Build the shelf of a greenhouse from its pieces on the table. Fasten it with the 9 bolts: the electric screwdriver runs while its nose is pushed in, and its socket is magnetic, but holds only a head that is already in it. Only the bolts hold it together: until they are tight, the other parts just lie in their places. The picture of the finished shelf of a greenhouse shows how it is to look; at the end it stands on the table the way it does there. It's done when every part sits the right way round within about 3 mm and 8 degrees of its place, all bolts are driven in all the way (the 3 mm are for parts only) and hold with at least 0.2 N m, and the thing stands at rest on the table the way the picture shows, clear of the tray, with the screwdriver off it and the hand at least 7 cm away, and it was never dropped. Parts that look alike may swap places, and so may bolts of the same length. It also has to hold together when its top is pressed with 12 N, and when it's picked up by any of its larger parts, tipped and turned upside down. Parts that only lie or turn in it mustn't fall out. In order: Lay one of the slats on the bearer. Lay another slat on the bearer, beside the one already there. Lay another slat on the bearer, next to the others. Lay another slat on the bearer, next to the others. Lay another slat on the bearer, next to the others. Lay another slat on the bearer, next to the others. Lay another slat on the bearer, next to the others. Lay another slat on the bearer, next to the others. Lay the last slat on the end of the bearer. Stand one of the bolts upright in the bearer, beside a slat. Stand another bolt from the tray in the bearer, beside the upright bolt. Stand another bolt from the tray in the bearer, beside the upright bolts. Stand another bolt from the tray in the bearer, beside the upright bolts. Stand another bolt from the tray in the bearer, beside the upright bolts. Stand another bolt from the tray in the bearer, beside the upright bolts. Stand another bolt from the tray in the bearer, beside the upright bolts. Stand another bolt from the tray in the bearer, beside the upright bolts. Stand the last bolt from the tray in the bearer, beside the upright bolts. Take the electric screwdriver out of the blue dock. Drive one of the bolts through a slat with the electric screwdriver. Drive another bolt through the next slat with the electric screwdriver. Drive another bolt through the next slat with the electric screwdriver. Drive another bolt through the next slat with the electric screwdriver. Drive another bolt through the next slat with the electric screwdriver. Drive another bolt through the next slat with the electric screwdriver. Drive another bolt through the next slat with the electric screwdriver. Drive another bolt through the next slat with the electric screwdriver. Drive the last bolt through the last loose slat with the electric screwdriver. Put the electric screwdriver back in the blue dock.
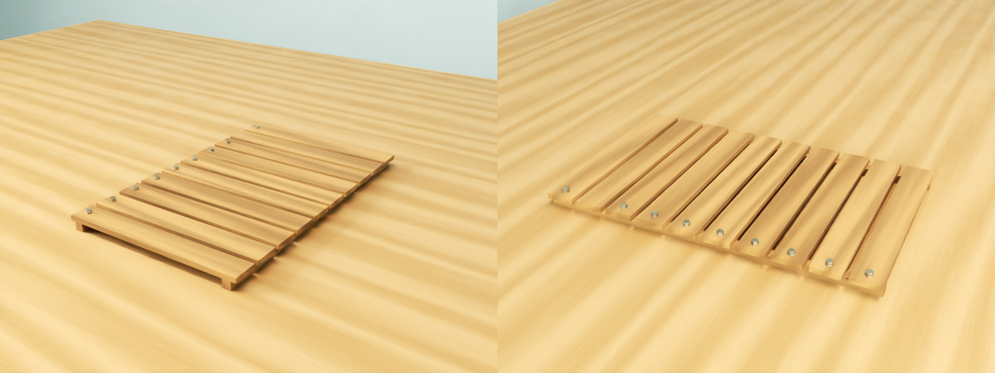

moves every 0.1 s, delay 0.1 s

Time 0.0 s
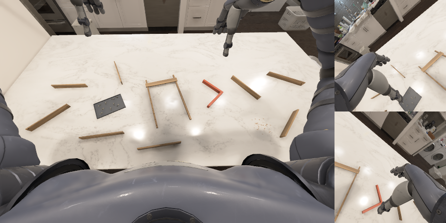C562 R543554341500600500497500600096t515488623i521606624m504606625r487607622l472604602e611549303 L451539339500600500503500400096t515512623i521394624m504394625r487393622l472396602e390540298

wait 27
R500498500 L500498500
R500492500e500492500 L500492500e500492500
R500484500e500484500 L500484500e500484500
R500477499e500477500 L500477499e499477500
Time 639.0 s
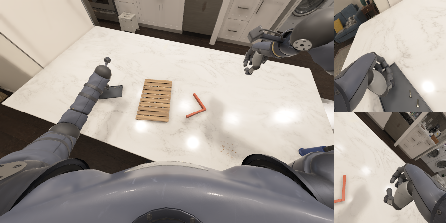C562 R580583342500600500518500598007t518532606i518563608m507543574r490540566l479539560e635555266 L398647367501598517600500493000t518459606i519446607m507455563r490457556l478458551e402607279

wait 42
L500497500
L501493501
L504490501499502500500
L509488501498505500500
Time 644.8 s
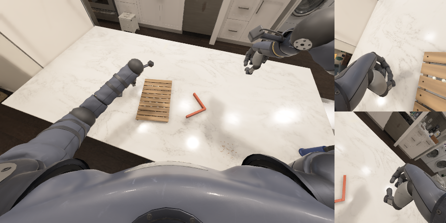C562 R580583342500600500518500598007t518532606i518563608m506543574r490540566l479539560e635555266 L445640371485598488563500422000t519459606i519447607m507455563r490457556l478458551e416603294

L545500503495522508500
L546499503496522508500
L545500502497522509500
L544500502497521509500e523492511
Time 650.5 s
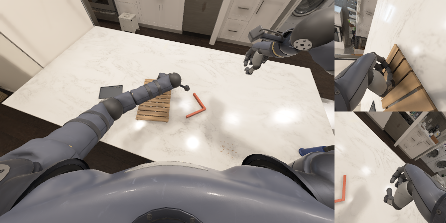C562 R580583342500600500518500598007t518532606i518563608m506543574r490540566l479539560e635555267 L489648373450587504492500400000t518459606i520447607m507455563r490457556l478458551e444600303

hold
hold
Lt500495498i500504498
Lt500498499i500502499
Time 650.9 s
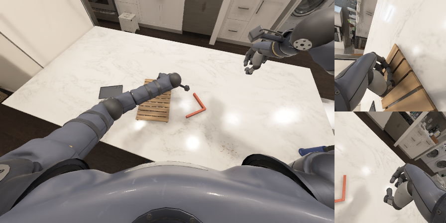C562 R580583342500600500518500598007t518532606i518562608m506544574r490541566l479539560e635555267 L489648373450587504492500400000t518459605i520447607m507455563r490457555l479458551e444600303

L500501501t500501500i501500500
Lt500502500i500498500
Lt500502500
hold
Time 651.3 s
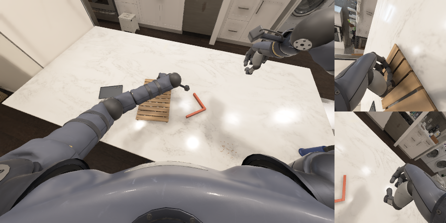C562 R580583342500600500518500598007t518532606i518562608m506544574r490541566l479539560e635555267 L489648374450587504492500400000t518460605i520447607m507455563r490457555l479458551e444600303

hold
Lt500505500i499492501m500501503r500502502l500501502
Lt500506501i499490502m500501506r500501503l501502503
Li499490502r500502508l500503506
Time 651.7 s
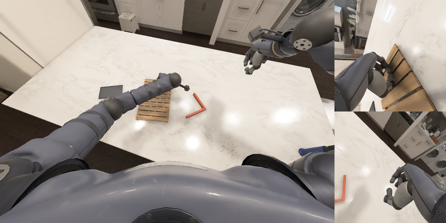C562 R580583342500600500518500598007t518532606i518562608m506544574r490541566l479539560e635555267 L489648374450587504492500400000t518462605i519444606m507455563r490458556l479458552e444600303

Li499493502m500500506r500501508l500502505
L499499500500500498500t500503500i499494501m500500506l500501505
L498496500500500495500i499496501r500500503
L496493501499500492500e485498500
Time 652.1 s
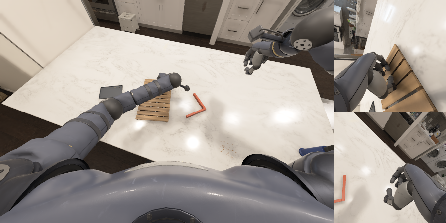C562 R580583342500600500518500598007t518532606i518562608m506544574r490541566l479539560e635555266 L489648374452588504492500400008t518468606i518434608m507456573r490459565l479461559e442600303

L494490500499500489500i500503500
L493490500499500487500i500504500
L493491501499500487500
L495494501499500491500i500502500
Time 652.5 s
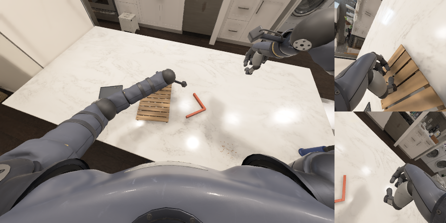C562 R580583342500600500518500598007t518532606i518562608m506544574r490541566l479539560e635555266 L488644374467594503492500400008t518469606i518436608m507456574r490460566l479461559e434601301

hold
L500500500500500499500
hold
hold
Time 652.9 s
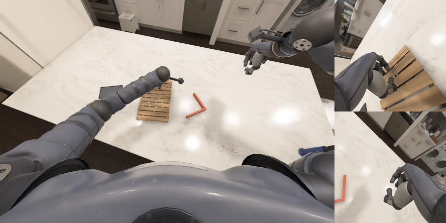C562 R580583342500600500518500598007t518532606i518562608m506544574r490541566l479539560e635555266 L487643374472596502492500400008t518469606i518437608m507456574r490460566l479461559e432601301

hold
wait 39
L498498500
L496496499t500501501i500499500
L487494500500501498500t500502500
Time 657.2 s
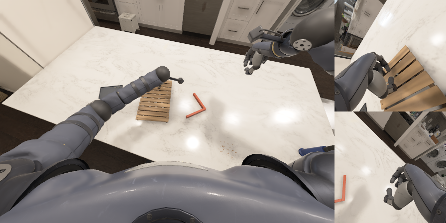C562 R580583342500600500518500598007t518532606i518562608m506544574r490541566l479539560e635555266 L487643374472596503492500400008t518469606i518437608m507456574r490460566l479461559e432601301

L476493500499502496500
L464494501499504494500t500501500
L454496500499505492500e453497485
L447498500498505491500
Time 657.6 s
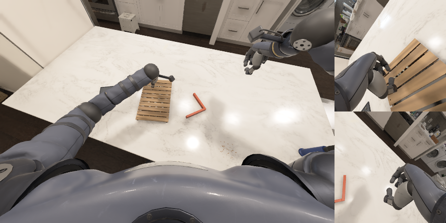C562 R580583342500600500518500598007t518532606i518562608m506544574r490541566l479539560e635555266 L475640374479598503487500401010t518471606i518436608m507456574r490460566l479461559e422601298

L444500501498505491500
L442501501498505491500
L441502500498506490500
L441501500498506490500e459484475
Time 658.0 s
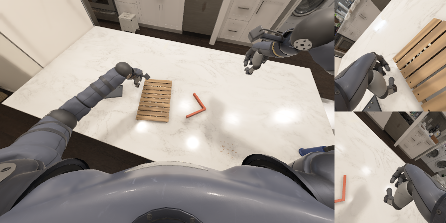C562 R580583342500600500518500598007t518532606i518562608m506544574r490541566l479539560e635555266 L452640374492600501480500402010t518471606i518436608m507456574r490460566l479461559e402598289

L443500500498505491500
L446498501498505491500
L447500502497505491500
L450502502497505492500
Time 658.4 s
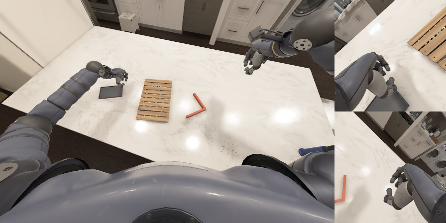C562 R580583342500600500518500598007t518532606i518562608m506544574r490541566l479539560e635555266 L426641374507600497471500404010t518471606i518436608m507456574r490460566l479461559e385590278

L456505501498504493500
L466509500498503494500
L477512500499503496500
L488511500499502498500
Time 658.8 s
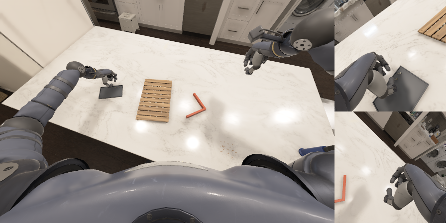C562 R580583342500600500518500598007t518532606i518562608m506544574r490541566l479539560e636555266 L411644374516599494466500406010t518471606i518436608m507456574r490460566l479461559e384589277

L495509500
L499505500
L500502499
hold
